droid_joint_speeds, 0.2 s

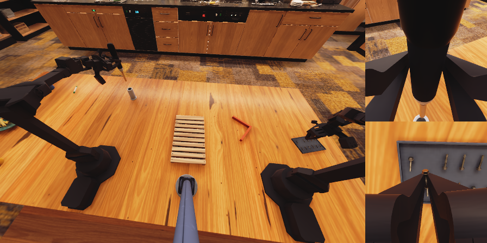R joints -36 0 124 0 56 123, 308 -649 56, 0 0 -100, 35 -94 -1, 2. L joints -15 1 103 79 44 88, 573 461 291, 82 -49 -31, -51 -86 0, 29. Camera -87 8 659, 58 6 -81, 11 -99 0

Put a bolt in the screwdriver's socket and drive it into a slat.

[0.00, -0.01, -0.01, 0.00, 0.01, 0.00, 1.00, 0.00, 0.00, -0.01, 0.00, 0.01, 0.00, 0.63]
